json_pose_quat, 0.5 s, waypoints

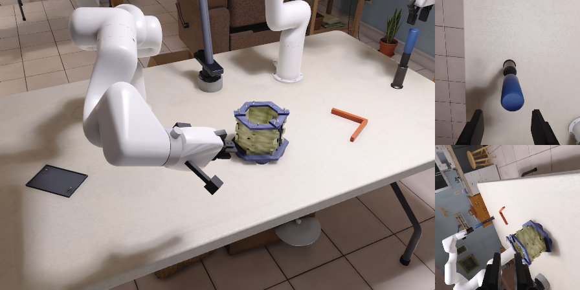R 678 -264 1014, -19 87 -46, -28 -49 -82, 15. L 305 697 1045, 0 0 -100, 10 -99 0, 56. Camera 1307 -566 1572, -72 33 -62, 42 91 0
{"right": {"position": [0.678, -0.264, 1.014], "rotation": [0.497, -0.851, 0.076, 0.153], "gripper": 0.015}, "left": {"position": [0.305, 0.697, 1.045], "rotation": [0.000, -0.999, -0.051, 0.000], "gripper": 0.056}}

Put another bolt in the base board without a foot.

{"right": {"position": [0.662, -0.345, 1.015], "rotation": [0.394, -0.831, 0.315, 0.233], "gripper": 0.012}}
